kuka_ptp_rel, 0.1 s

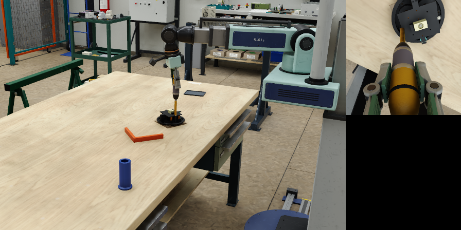R joints -20 91 47 47 -4 -99 -20, 545 163 959, -11 -12 -99, 64 -77 2, 30. Torso joints 685. Base. Camera -200 1900 1488, 38 -86 -34, -91 -41 2

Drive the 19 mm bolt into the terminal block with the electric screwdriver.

PTP_REL {A1 0.07, A2 0.01, A3 -0.1, A4 -0.1, A5 0.03, A6 0.01, A7 -0.08}
GRIP(0.0)
